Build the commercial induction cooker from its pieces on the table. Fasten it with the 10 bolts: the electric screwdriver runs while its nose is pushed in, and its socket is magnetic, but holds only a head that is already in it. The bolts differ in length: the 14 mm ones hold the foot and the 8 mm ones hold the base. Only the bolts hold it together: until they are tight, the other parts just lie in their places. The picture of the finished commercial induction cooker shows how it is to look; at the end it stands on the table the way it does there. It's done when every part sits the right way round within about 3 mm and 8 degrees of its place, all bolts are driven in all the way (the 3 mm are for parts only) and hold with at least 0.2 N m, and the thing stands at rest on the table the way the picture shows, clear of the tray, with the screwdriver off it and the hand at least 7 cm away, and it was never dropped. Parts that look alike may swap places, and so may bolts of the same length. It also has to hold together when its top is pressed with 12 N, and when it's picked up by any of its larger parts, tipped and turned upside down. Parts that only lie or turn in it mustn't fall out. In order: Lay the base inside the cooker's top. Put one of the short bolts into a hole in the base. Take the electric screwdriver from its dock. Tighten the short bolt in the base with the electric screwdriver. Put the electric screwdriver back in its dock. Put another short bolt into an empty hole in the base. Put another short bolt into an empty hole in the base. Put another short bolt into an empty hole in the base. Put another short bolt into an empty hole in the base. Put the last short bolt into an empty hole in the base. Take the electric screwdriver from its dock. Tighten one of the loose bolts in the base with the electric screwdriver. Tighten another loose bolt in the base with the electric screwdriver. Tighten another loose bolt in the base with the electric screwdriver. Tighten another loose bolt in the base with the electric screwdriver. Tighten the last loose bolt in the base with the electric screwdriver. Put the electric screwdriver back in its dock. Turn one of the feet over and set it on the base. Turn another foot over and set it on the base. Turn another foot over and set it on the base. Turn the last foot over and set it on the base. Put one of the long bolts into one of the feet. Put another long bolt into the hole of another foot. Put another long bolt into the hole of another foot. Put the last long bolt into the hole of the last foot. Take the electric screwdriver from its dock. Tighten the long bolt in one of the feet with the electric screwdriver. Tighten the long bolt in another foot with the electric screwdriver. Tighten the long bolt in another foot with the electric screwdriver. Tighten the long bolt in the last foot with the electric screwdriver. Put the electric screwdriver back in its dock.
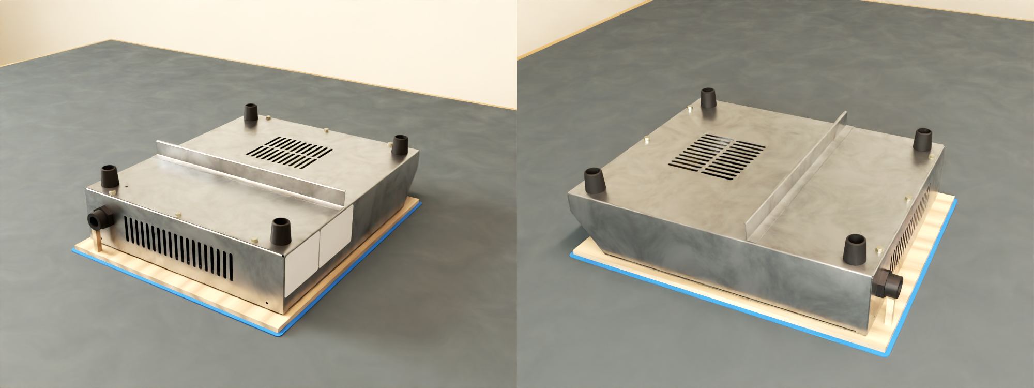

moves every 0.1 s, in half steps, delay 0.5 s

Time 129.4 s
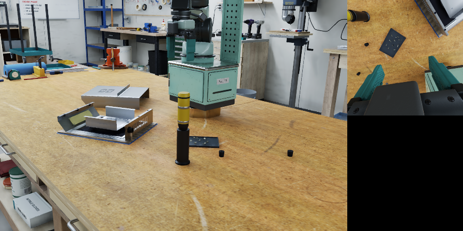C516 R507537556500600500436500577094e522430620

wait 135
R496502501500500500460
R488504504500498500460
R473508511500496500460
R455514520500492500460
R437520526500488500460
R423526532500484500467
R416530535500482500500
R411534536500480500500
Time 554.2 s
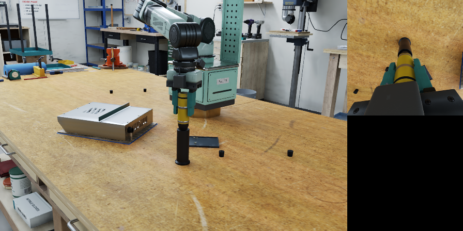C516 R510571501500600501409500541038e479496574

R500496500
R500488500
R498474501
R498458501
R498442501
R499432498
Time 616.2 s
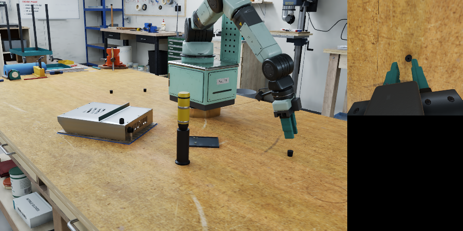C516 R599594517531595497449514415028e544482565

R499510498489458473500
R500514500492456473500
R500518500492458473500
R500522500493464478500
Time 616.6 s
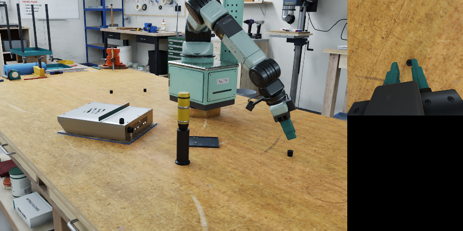C516 R600593517549587504482514403028e527491561

R498526501494472482500
R501528502496480488500
R501524502498490494500
R501518502499496498500
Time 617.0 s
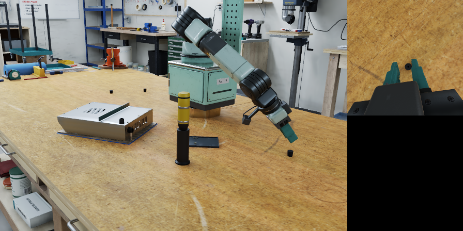C516 R600596517563576517519506402028e514512559

R500508500
hold
hold
hold
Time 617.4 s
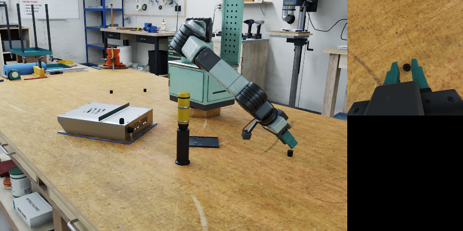C516 R599601517566571524533501406028e514521559

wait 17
R500502500
R499508498
R499516498
R499522498
R499524498
R500520500
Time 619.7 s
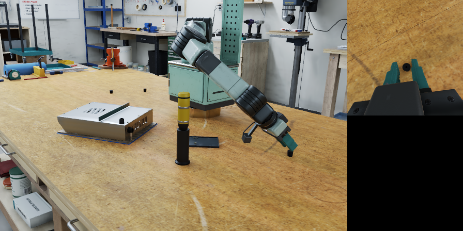C516 R599602517566571524534500406028e515523559

R503514500
R502508499
R500506500
hold
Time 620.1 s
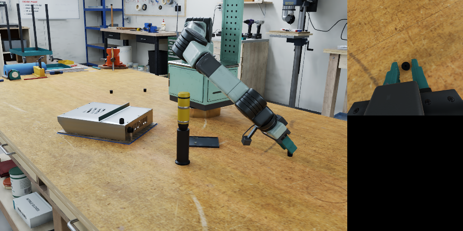C516 R599605516566571524534500406028e515526559

hold
R500500500500500500472
hold
hold
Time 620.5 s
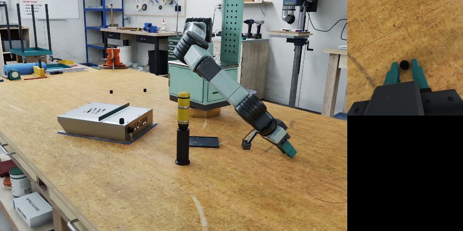C516 R600608516566571524534500406028e517528559

hold
hold
hold
hold
hold
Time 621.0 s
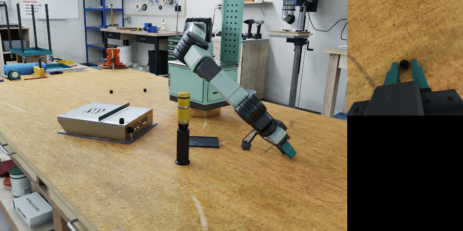C516 R599609516566571524534500406024e517528559

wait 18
R500494500
R500486500
R500472500496500508500
R500460500492500522500
R501462502486500537500
R501472502483500549500
R501484502482500555500
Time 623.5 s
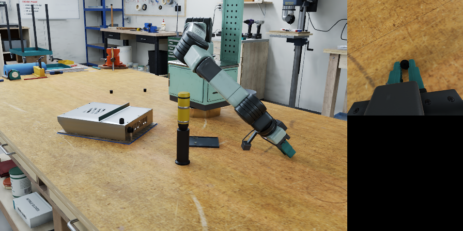C516 R599608516566571524534500406017e517528559

R501488502480500556500
R500494500480500556500
R500496500480500556500
R502498499480500556500
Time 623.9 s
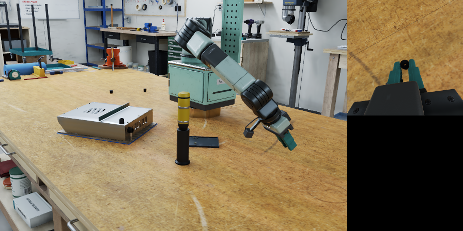C516 R599602517556581520534500406017e519515558

R502502499480500556500
R503506500480500559500
R500510500479500557500
R500514500480498556500
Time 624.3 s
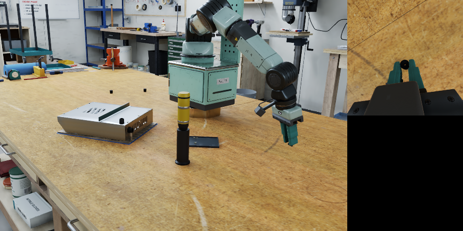C516 R599599517520598508534500406017e540496560

R501518502481498553500
R500522503484500545500
R500526503487500535500
R498528501492500522500
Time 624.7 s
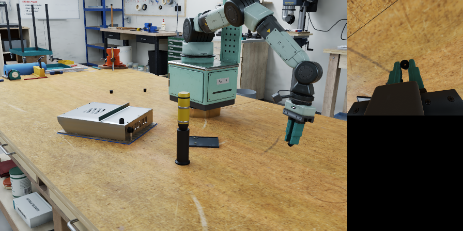C516 R600600517481598494534501406017e564495567

R500524500
R500516500500500503500
hold
hold
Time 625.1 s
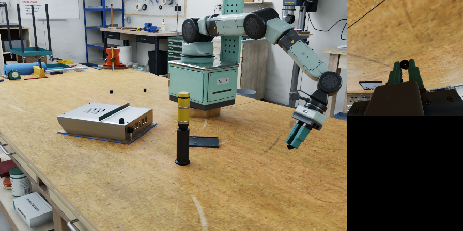C516 R600603517448583481534500406017e582508575

R500500500
hold
hold
hold
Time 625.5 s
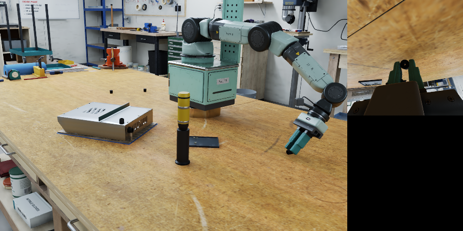C516 R600607517440577478534500406017e587518578

R500504500
R500506500
R500506500
R502504499
R502504499
hold
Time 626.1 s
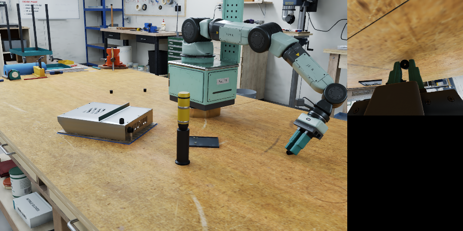C516 R600607517440577479534500406017e587519578

R500502500
R500500500
hold
hold
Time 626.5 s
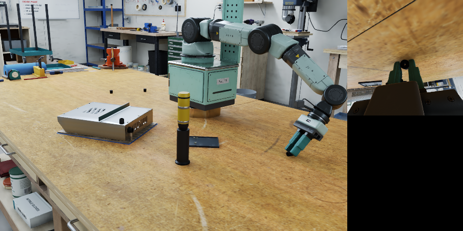C516 R600609517440577479534501406017e587520578

hold
hold
hold
hold
hold
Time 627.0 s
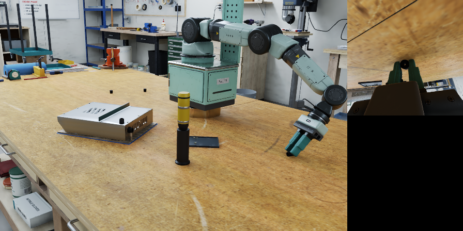C516 R600609517440577479534500406017e587520578

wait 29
R500500500500500500514
R500500500500500500511
hold
hold
R500496500
R500490500
R500480500
R500466500500500497500
R500460500505500486500
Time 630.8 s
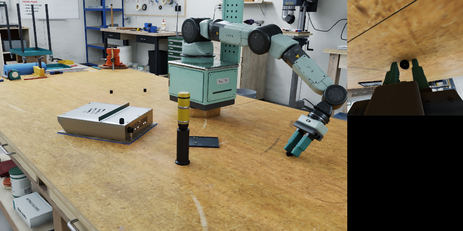C516 R600609517440577479534500406028e587520578

R499460498511500469500
R499468498517500454500
R500476500519500447500
R501486502519500447500
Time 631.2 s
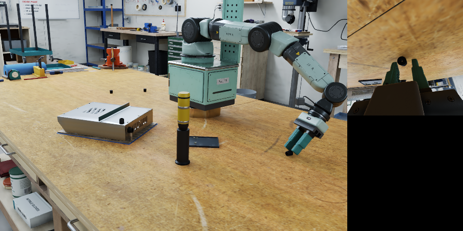C516 R600606517440577479534500406028e587518578

R500488500521500446500
R499492498521500446500
R497494500521500446500
R498498501521500446500
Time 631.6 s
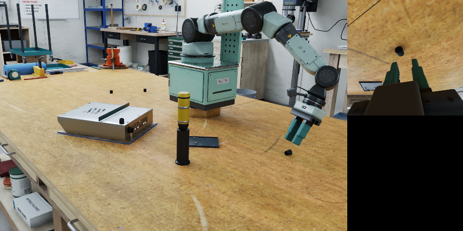C516 R600598517460591486534500406028e578501573

R500500500519500447500
R500504500521502446500
R499506498520502444500
R499510498518500445500
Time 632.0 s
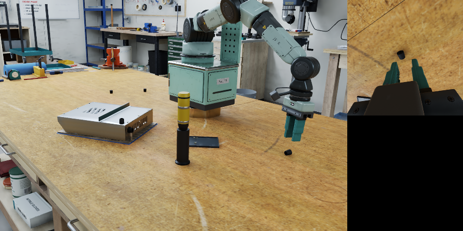C516 R600596517497600499534500406028e558491566

R499514498518500448500
R499520498517500454500
R499524498513500465500
R498526501510500474500
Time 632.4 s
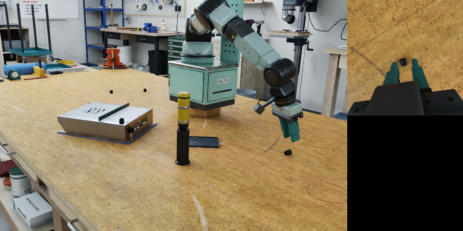C516 R600596517535593513534501406028e534496560

R498524501505500486500
R498518501
hold
R500504500
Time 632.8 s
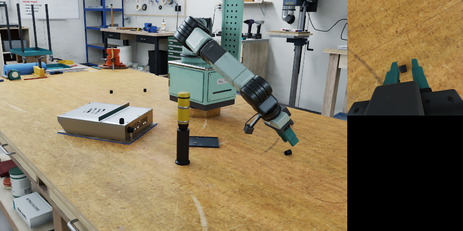C516 R600599516564574523534500406028e517515558

R500502500502500499500
hold
hold
hold
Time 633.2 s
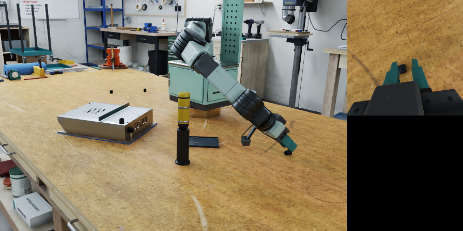C516 R599603516570567525534500406028e514525559

hold
hold
hold
hold
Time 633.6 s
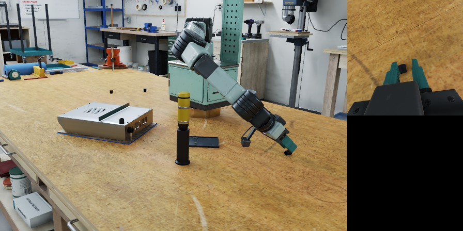C516 R599603516570566525534500406028e514526559

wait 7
R498500501500498500500
R497504505500490500500
R496508511500482500500
R496514511500482500500
R496516508500486500500
R498518504
R500514500
R500510500
R500508500
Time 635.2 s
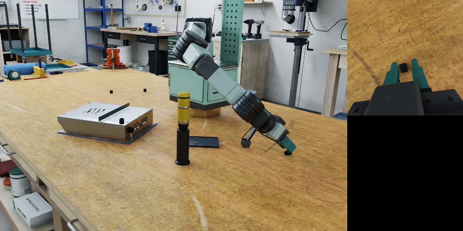C516 R599604518568566530540500408028e516528559

hold
hold
R500502500500500500472
hold
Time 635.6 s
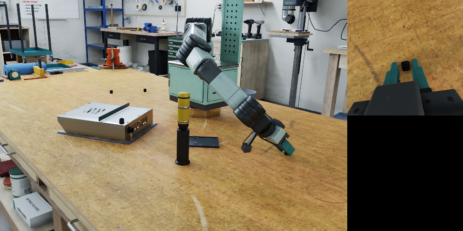C516 R598607519567566534546500411028e519531559

hold
hold
hold
hold
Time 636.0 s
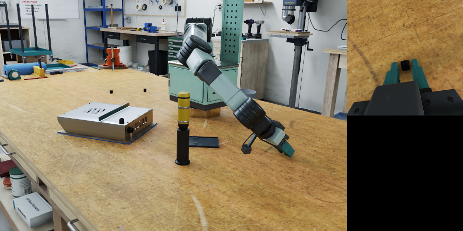C516 R598608519567566534546500411028e520532559

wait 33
R500498500
R500494500
R500486500
R497472502
R491458507500502503500
R468448517501506512500
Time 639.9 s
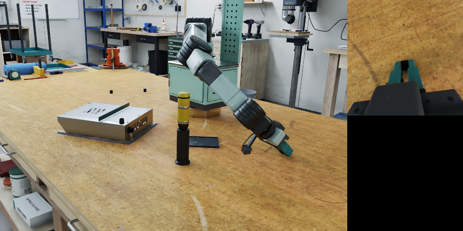C516 R598609519567566534546500411015e520532559

R440450534506514521500
R422458543509518528500
R414466549510520533500
R415472551511522534500
